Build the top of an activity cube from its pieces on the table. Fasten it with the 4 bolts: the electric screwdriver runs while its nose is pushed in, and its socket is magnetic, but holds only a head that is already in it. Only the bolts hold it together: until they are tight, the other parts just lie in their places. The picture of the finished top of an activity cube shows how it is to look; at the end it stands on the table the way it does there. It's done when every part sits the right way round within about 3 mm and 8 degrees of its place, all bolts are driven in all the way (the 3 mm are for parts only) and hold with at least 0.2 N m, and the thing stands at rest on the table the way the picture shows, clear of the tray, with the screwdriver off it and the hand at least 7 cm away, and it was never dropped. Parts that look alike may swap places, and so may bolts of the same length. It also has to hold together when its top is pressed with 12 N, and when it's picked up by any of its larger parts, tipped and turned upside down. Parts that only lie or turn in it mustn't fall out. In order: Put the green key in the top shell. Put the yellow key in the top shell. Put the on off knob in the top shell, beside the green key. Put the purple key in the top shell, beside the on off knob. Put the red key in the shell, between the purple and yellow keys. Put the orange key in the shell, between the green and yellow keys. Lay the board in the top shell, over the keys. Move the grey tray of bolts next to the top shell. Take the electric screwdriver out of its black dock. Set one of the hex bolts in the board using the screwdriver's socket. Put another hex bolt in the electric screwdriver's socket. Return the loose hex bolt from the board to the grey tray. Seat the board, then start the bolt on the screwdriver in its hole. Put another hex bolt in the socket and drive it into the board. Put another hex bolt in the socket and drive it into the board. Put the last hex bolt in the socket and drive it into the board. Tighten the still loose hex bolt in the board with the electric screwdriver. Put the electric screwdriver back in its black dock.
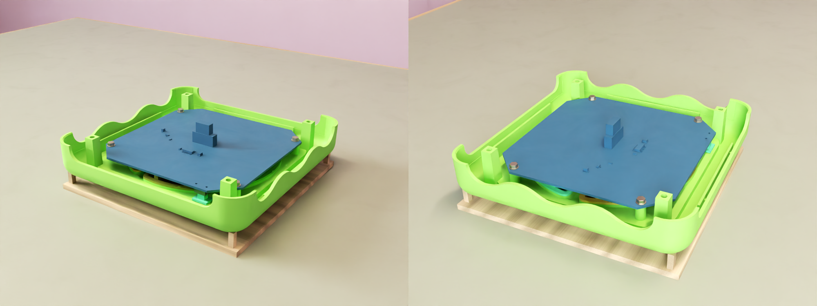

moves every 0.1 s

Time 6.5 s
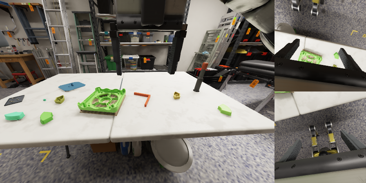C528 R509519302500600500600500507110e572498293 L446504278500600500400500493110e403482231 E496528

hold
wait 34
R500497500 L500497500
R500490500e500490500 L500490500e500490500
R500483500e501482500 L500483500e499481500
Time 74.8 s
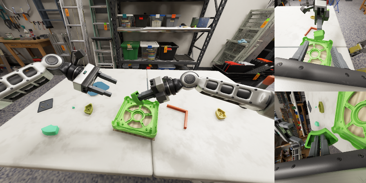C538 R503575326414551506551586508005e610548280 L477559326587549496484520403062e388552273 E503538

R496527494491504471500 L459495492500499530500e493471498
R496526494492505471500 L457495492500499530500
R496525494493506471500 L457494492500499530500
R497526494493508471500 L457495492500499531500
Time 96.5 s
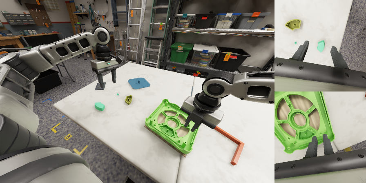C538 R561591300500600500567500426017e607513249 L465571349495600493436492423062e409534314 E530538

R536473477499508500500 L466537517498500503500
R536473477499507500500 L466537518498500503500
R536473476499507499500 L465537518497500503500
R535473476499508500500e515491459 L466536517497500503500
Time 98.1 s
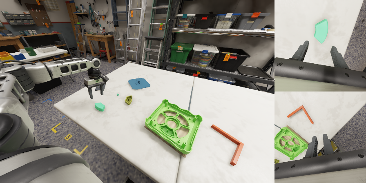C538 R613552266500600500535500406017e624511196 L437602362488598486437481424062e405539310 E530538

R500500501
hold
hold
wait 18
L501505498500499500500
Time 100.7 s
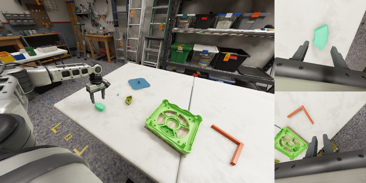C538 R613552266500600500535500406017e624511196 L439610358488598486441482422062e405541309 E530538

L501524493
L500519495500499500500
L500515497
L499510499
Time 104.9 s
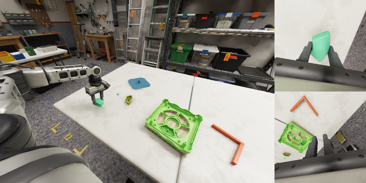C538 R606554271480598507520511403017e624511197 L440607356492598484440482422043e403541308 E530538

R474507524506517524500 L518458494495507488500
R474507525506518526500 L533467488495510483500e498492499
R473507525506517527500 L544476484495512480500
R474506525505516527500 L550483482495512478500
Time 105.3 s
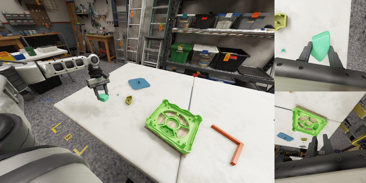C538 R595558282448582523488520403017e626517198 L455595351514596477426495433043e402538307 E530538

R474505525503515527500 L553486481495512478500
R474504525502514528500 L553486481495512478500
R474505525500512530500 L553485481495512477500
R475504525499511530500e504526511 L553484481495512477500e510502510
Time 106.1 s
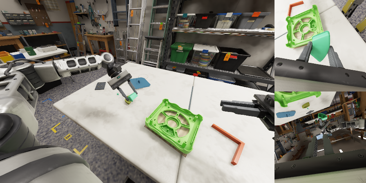C538 R573559303413520545452487413017e628538207 L500579335559568456420544459043e410540314 E530538

R485503516499505521500 L540488486501504480500
R489501513499504518500 L546485485502504478500
R492501509499503513500 L550483483503504476500
R496501504499502506500 L551482482504503475500
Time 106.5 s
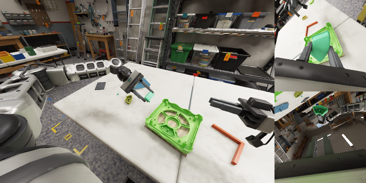C538 R569560308413500549452474416017e625556209 L521573328576546454437570466043e415544318 E530538

L550482483504503475500e519515509
R500500500 L549482483504503475500
L549483483504503475500e529534507
L547484483504503476500e534547502
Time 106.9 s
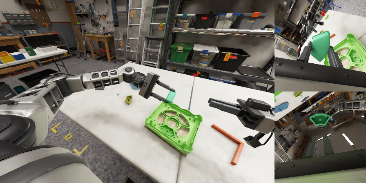C538 R569560308413500550452474416017e625556209 L542565320586518452466590474043e426555322 E530538

L541485485503502478500e535545497
L531488489502501483500
L521492493502501489500e521522496
L510496497501500495500
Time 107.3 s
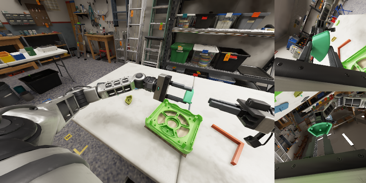C538 R569561308413500550452474416017e625557209 L555561316587500450487597478043e439570321 E530538

hold
L499500499500500500500
hold
L500501500
hold
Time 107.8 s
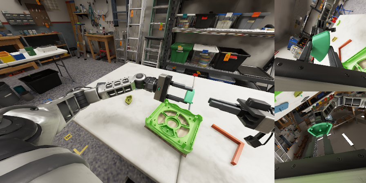C538 R569560308413500550452474416017e625557209 L555561316587500450487597477043e439571320 E530538

L500500500
hold
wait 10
R498500501e498505501
R491500505501500501500
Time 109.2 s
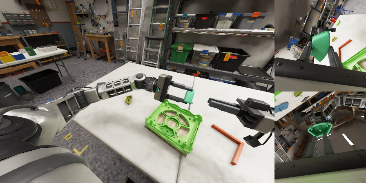C538 R568561309413500550452474416017e625558210 L555561316587500450487597478043e439571320 E530538

R483500509e494514510
R478500512501500501500e492518514
R477500513501500501500e490519516
R480499512501500501500e490517515
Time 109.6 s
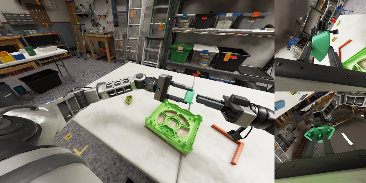C538 R559560314413498549453475415017e621565215 L555561316587500450487597477043e440571320 E530538

R483499509
R487500508e493509509
R490500506
R495500503
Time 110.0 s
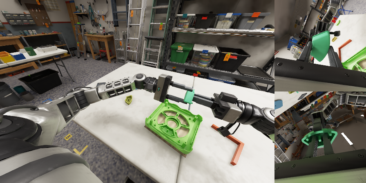C538 R553561317413497549453475415017e618569220 L555561316587500450487597478043e440571320 E530538

hold
hold
R500500500500500500483
hold
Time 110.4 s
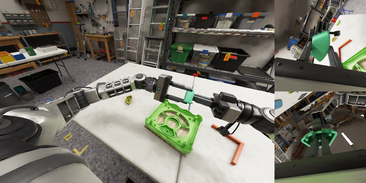C538 R554561317413498550453475416007e618569220 L554561316587500450487597478043e440571320 E530538

hold
hold
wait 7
L502500499500500500519
hold
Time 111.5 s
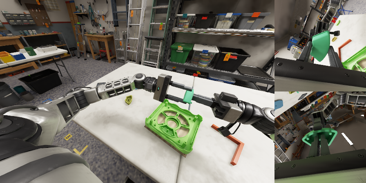C538 R554560317413498549453475416005e618569220 L554561316587500450487597478058e439571320 E530538

hold
hold
L498500500
L493500504
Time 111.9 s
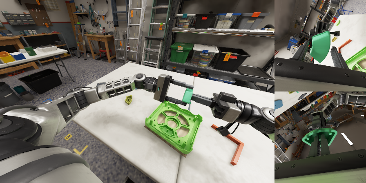C538 R553560317413497549453475415005e618569220 L554561316587500450487597478062e439571320 E530538

L487501508
L482501511e488503495
L480500512
L482500510
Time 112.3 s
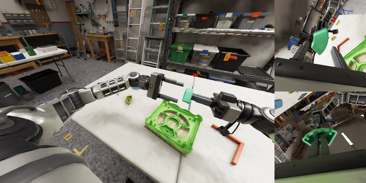C538 R553560317413497549453475415005e618569220 L546561321587500450487597478062e435571319 E530538

L487500507
L494500504
hold
hold
hold
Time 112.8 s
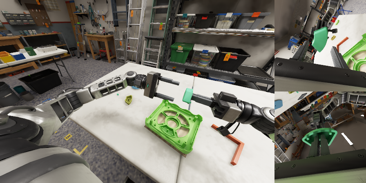C538 R553560317413497549453475415005e618569220 L544561322587500450487597478062e432571318 E530538

hold
hold
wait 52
R501502501500500498500 L497500500501500502500
R502507502500498492500e500498504 L490499502503500507500
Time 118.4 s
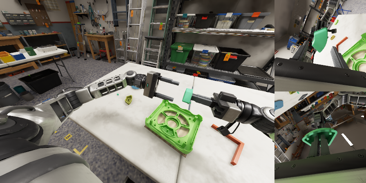C538 R553561317413500549453476415005e618569220 L543561322587503450484596479062e432570318 E530538

R503513503500497485500 L482498505507500513500
R503519506501495478500 L473498509510499520500
R505523507501494473500 L465497510512499524500
R507525507501494471500 L461497511513500526500
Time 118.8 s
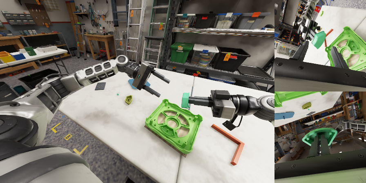C538 R555570320414530542454494411005e619562226 L530560326581537454455589493062e423556320 E530538

R509526507501494470500 L461496512514500527500
R509526507500493470500 L461495512514499527500
R508525507499492471500 L459495512514499527500
R509524507499491471500 L458495512514499527500
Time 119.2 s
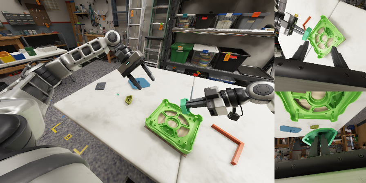C538 R559581323431565533466512407005e619552235 L512558331558575468423563508062e419544321 E530538

R510523507498489471500 L459494512514499527500
R511523506497487472500 L459493512514499527500
R511523505495486473500 L459492513514499526500
R511522505494486474500 L460491512514500525500e505482502
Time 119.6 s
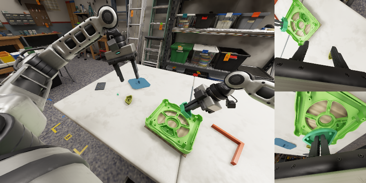C538 R564591325459590518493516402005e613544247 L493554337524596487405526516062e420536322 E530538

R511521505494486474500 L464492511512500523500e502479500
R511521505494485475500 L472493509509499518500e500480499
R509521505494486477500 L481495506506500513500
R506525502494489482500 L491499502
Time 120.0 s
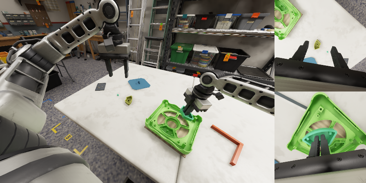C538 R568602328492600503518505402005e602541259 L482553340500600500401500517062e421529321 E530538

R504528500495492488500 L498501500501500502500
R502524499498496494500
R500518499
R500510500500500500500
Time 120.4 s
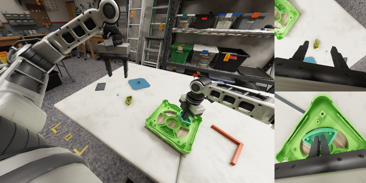C538 R569612327500600500523500403005e597544262 L482553340499600500401499516062e421529322 E530538

hold
hold
hold
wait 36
R500501500498501501500
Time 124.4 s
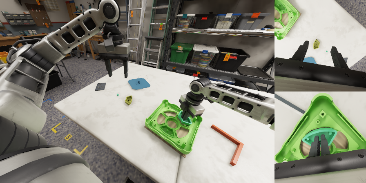C538 R569612327500600500523500403005e597545262 L482553340500600500401500516062e421529321 E530538

R499503500
R499504500498501500500
R499505500
R500506500500500500500
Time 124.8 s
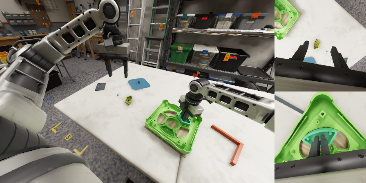C538 R569613327499600497522497402005e595546263 L482553340500600500401500516062e421529321 E530538

R501506500
R501506500
R500506500
R500506500
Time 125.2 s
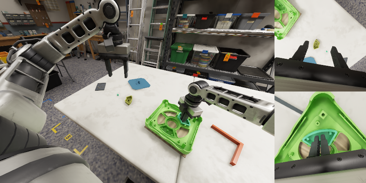C538 R569616327499600497522497402005e595547263 L482553340500600500401500516062e421529322 E530538

R500505500
R500505500
R500504500
R500502500
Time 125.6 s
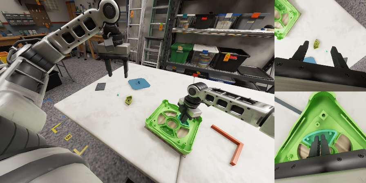C538 R569618327499600497522497402005e594548263 L482553340500600500401500516062e421529322 E530538

hold
hold
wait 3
R500501500500500500515
R500501500500500500512
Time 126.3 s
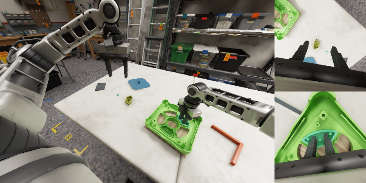C538 R569618327499600497522497402019e594548263 L482553340500600500401500516062e421529322 E530538

hold
hold
R500494500
R500483500
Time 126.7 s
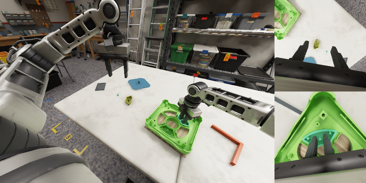C538 R569616327499600497522497402017e594548263 L482553340500600500401500516062e421529321 E530538

R500476500
R500474500
R500480500
R500490500
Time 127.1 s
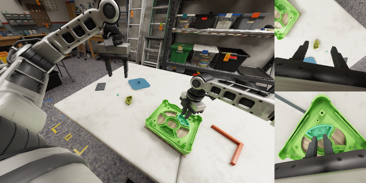C538 R569607327499600497522497402017e596543263 L482553340500600500401500516062e421529322 E530538

hold
hold
hold
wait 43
R502496498 L499503504500499500497
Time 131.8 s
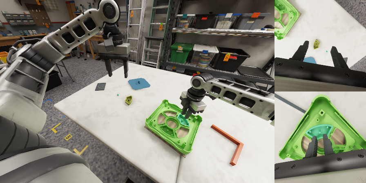C538 R569607327499600497522497402017e596543263 L482553340500600500401500516061e421529322 E530538

R506488492500501500500 L496511511500497500500e495499497
R512479484500502500500e520485486 L492519520500494500495
R519473474500503500500 L489525528500491500500e493505496
R523471467500504500500 L488530533500489500495
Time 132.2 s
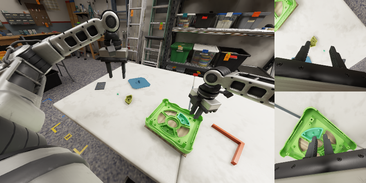C538 R575596319499600498519498402017e604536256 L479561350499600500400499505049e419530320 E530538

R525470464501504500500 L487531535500488500500
R525471463500503500500 L486534536500488500495
R526469464500503500500 L487534537501488500500
R526469464500504500500 L487534536501488500495
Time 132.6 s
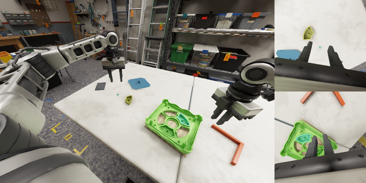C538 R587583303500600499513499401017e617530240 L473576366500600499401499487039e419534321 E530538

R525469463499504500500 L488533536501488500500
R525469463499504500500 L488533536501488500495
R525470464500503500500 L487533536501488500500
R526470464500503500500 L487533536501488500495
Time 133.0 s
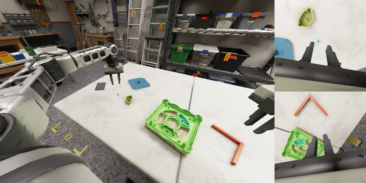C538 R598570287500600500508500400017e624526223 L467590382500600499405499469029e424538324 E530538

R526469463500504500500 L487533536501488500500
R526469464499504500500e505491463 L488534534500488500497e529509511
R525470465499503500500 L491536530500489500500
R522474469500503500500 L494534522501491500500
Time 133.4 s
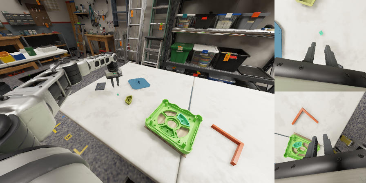C538 R609556271500600500503500400017e627523206 L462606395500600499412499453026e437543328 E530538

R517481476 L497529510501494500500
R511487484499502499500 L499520502501497500500
R505494493 L500510500
R501499499500500500500
